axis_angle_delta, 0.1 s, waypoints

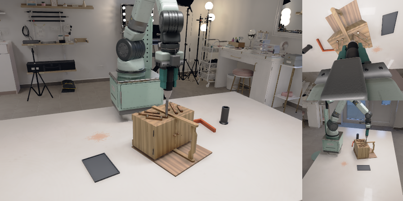R 414 -7 303, 0 0 -100, 14 -99 0, 35. Camera 1160 -374 549, -87 35 -35, 37 93 2

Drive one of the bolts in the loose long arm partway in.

position: -1.1 -2.8 1.0; rotation: 0.32 -0.10 0.94 0.7; gripper: 0.1
